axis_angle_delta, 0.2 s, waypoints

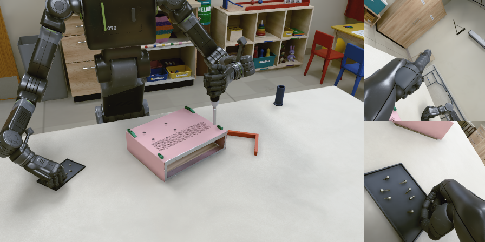R 425 -338 -2, -5 4 -100, 39 92 2, 0, tips 17 39 106, 19 53 107, 6 43 69, -10 41 62, -21 40 56. L 469 174 359, -18 -98 0, -98 18 0, 0, tips 66 -95 79, 22 -48 81, 5 -43 78, -11 -41 77, -30 -54 80. Base. Camera 1390 -193 792, -81 27 -52, 32 95 0

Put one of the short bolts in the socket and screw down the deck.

right position: -0.1 0.0 0.0; rotation: 0.40 0.85 0.34 0.1; gripper: 0.0; thumb: 0.0 0.1 0.0; index: 0.0 -0.2 -0.1; middle: 0.0 0.0 0.0; ring: 0.0 0.0 0.0; little: 0.0 0.0 0.0
left position: 0.0 0.0 0.1; rotation: 0.99 -0.14 -0.01 0.4; thumb: -0.2 -0.1 0.0; index: 0.0 0.0 -0.3; middle: 0.0 -0.1 -0.3; ring: 0.0 0.0 -0.2; little: 0.0 0.0 0.0
base: 0.0 0.0 0.0
